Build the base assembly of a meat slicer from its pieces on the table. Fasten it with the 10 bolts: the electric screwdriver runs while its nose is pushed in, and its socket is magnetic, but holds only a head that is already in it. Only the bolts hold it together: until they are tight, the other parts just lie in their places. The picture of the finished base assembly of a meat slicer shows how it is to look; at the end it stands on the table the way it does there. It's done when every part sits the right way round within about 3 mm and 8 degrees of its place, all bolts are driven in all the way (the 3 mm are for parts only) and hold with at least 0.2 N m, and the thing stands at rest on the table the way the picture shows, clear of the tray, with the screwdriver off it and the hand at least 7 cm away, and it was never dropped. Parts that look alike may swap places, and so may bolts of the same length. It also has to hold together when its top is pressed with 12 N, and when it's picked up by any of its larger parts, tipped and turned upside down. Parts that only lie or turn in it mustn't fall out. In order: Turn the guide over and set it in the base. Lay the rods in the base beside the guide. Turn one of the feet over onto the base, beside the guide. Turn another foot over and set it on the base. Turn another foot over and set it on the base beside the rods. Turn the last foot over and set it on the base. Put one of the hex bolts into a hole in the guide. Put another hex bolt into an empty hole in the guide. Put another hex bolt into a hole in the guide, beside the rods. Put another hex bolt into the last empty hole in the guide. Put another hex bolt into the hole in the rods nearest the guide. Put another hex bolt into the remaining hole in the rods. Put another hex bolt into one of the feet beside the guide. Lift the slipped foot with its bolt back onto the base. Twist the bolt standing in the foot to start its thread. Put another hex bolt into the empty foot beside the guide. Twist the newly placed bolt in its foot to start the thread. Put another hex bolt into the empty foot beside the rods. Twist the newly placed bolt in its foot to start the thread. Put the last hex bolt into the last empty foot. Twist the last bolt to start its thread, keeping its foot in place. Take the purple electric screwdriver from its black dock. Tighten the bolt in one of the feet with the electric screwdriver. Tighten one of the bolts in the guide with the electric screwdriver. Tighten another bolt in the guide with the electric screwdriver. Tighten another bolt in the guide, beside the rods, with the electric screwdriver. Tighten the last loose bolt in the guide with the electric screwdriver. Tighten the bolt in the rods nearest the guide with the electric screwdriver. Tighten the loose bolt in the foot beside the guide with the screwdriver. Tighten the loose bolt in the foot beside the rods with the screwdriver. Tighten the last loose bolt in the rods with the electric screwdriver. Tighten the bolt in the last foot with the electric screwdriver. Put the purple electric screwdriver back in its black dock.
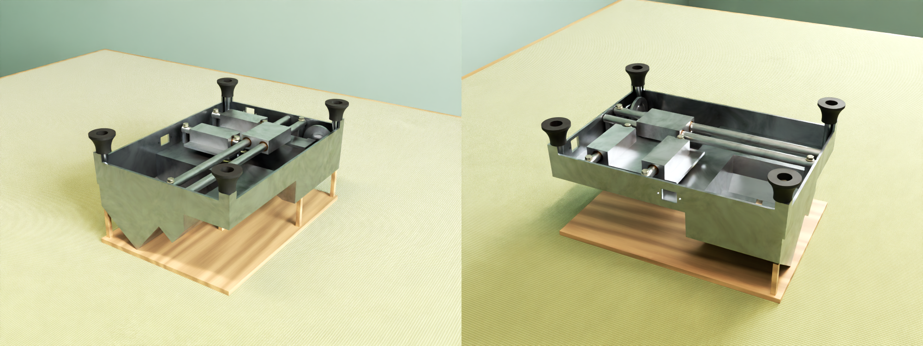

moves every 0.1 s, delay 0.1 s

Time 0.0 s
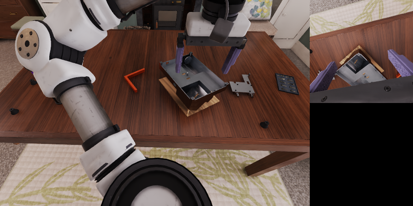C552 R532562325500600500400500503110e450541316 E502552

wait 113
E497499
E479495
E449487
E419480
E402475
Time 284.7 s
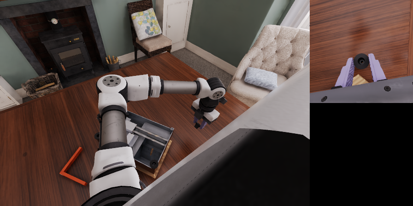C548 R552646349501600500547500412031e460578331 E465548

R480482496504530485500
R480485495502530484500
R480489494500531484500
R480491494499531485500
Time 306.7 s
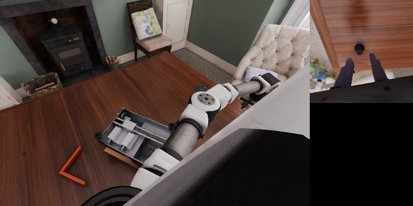C548 R628654376518597519430499571034e539587323 E465548

hold
R500500501
hold
hold
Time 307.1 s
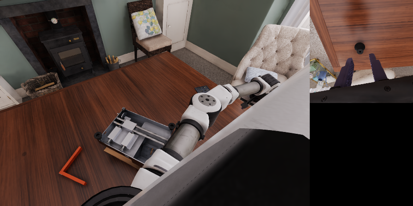C548 R628654377518596519430499571034e539587323 E465548

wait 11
R500501500501500499500
R501503500503500497500
R502507502506500494500
R504510502509500490500
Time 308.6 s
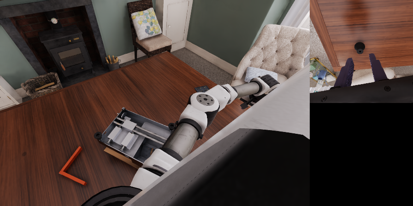C548 R629655377523595523430499571034e535588325 E465548

R503512502511500488500
R503513501513500487500
R503512501513500486500
R503511501513500486500
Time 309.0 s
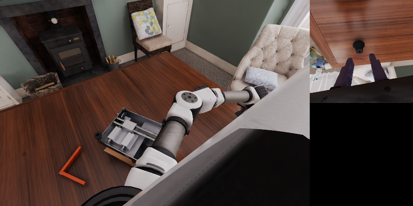C548 R630660378539583540429499571034e522592330 E465548

R503511501511500488500
R504511502508501491500
R505510504505501495500
R505509505503500498500
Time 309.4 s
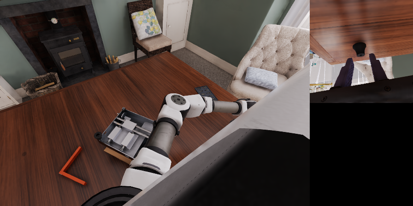C548 R631665379550571549430500571034e518598330 E465548

R504506504
R502504503
hold
hold
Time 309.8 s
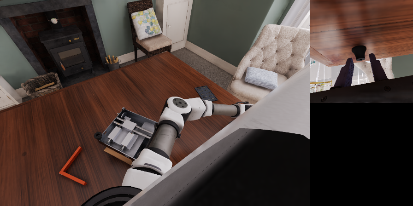C548 R633667380550571550430499571034e520599329 E465548

R500500500500500499475
hold
R500500500500500500500
hold
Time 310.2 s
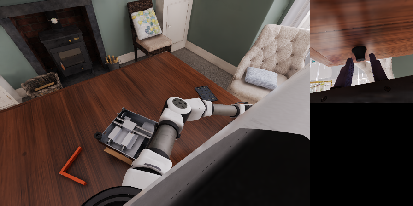C548 R633667380551570550430500571029e519599329 E465548

hold
hold
hold
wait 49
R499497501499499501500
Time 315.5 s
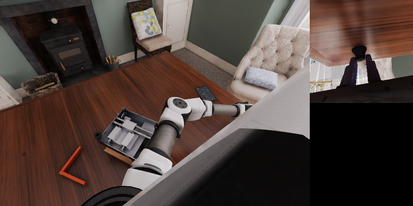C548 R633667380550570550430500571019e519599329 E465548

R496495501498497502500
R489493500495492505500
R479494499490486508500
R470496499486481510500e503492501
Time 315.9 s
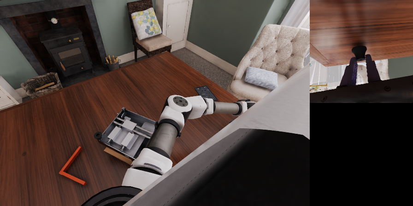C548 R628664380540577550422500562019e520596330 E465548

R464499497483477512500
R462501496480475511500
R463500495478475509500
R462499495478475508500
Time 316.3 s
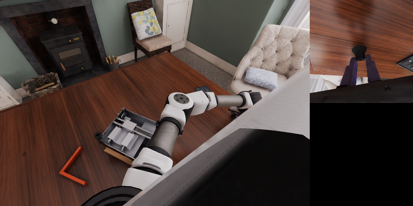C548 R613664378512593534405501532019e521594330 E465548

R463499495477474506500
R464499495477474503500
R466500494477475501500
R467501494477475499500
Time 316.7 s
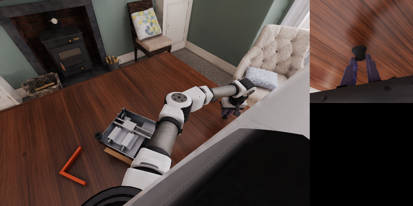C548 R598664376500600504400500495019e519594331 E465548

R468502493477475497500
R469502494477475494500
R470502495478475492500
R471502496479475491500
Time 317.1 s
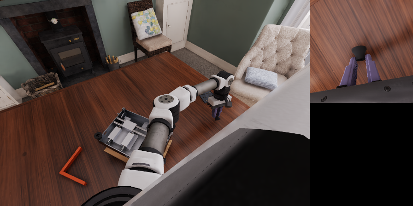C548 R585664374513595473409500459019e507600332 E465548

R472502497480475489500
R472502498481476487500
R474502499484477486500
R479504500487480487500
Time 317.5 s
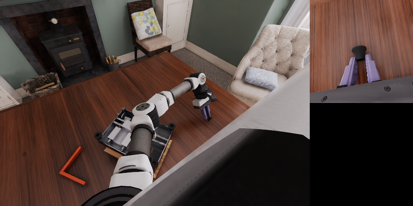C548 R573665373542581458430500429019e488611330 E465548

R485504500491485489500e470528486
R491504500495491493500
R496503500497496497500
hold
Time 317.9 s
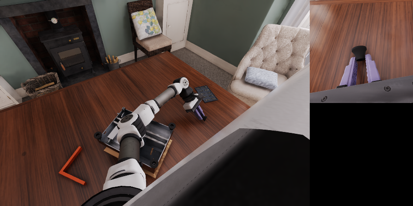C548 R568666373557571459442500419019e479618326 E465548

R500501500500500500500
hold
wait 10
R500501500
R499502500
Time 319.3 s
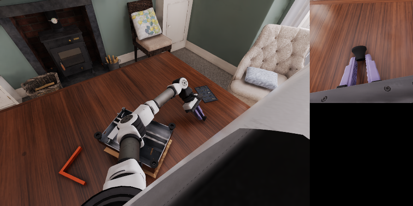C548 R568666373557571459442500419019e479619326 E465548

R499504499
R499506500
R500506500501500501500
R500505500
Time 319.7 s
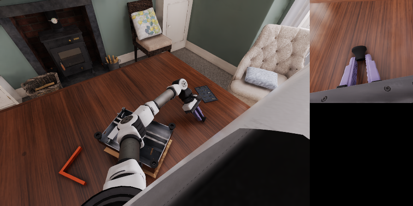C548 R568668373557571459442500419019e479619325 E465548

R500503500
R500502500
hold
hold
R500501500
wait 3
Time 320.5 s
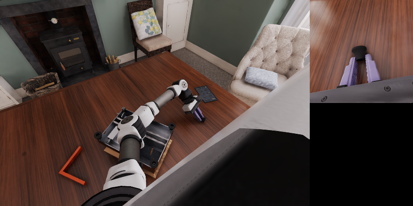C548 R568669373557572459442500419019e480620325 E465548

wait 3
R500501500500500500515
R500501500500500500504
R500501500500500501525
hold
R499499501
R498496501502500502500
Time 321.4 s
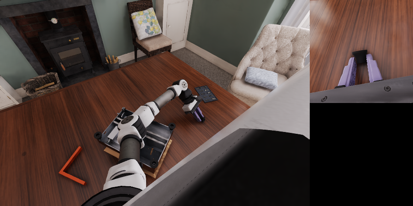C548 R568669373556572459442499419024e480619325 E465548

R498493501503500504500
R500492500507500510500
R502490500512500516500
R503489499516500521500
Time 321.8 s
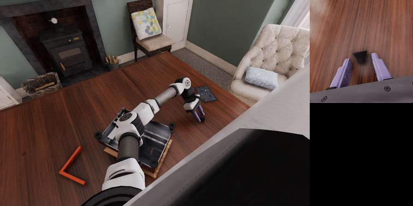C548 R568666373545583467442500419044e478614327 E465548

R504489497518500525500
R505491496519500526500
R505494496519500526500
R505498496519500527500
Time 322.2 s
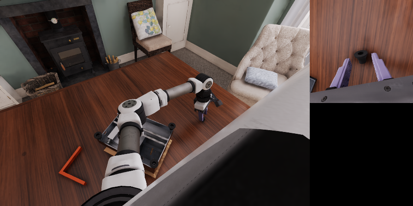C548 R570662372505600496442500419044e483601333 E465548

R506501496519500527500e541478506
R506503496518500525500
R506503496516500523500
R504502496513500518500
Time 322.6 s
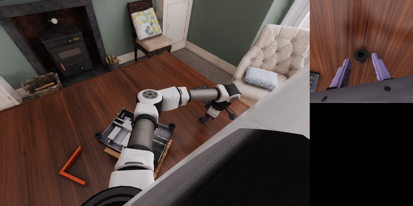C548 R572664370473595518442500419044e501594335 E465548

R503500497508500512500
R501500499504500506500
hold
hold
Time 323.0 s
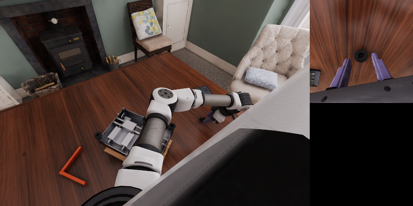C548 R573664369463589526442500419044e508592334 E465548

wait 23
R500501500
R499502500
R498505501500501500500
R497508502500502500500
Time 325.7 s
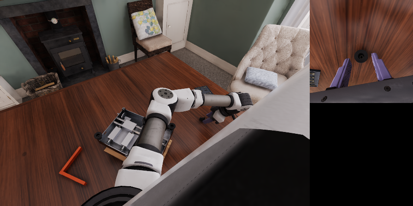C548 R573665369463589526442500419044e507593334 E465548

R496510503
R496510503
R497508503
R498505502
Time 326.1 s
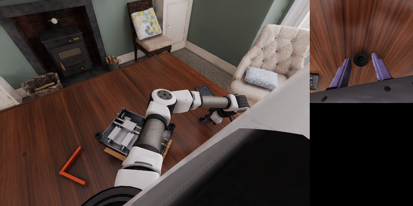C548 R571669371463589526441499420044e507594334 E465548

R498503502
R499501501
hold
R500500500500501500476
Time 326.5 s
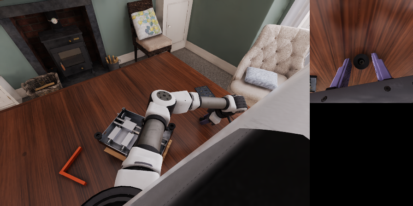C548 R571670371464589526441500420044e507595334 E465548

R500500500
hold
hold
hold
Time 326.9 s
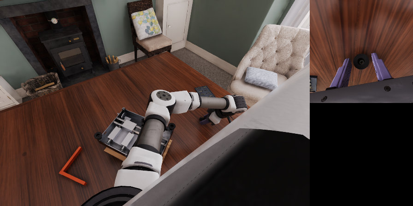C548 R571670371464589527440500420032e506595334 E465548

hold
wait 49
R500499500
R500496500
R497492500500499499500
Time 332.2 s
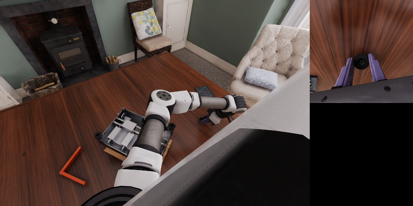C548 R571669371464589527440500420031e506594334 E465548

R490486500498499498500
R481483500496498495500
R468484499494497492500
R459485498492496489500e439501501
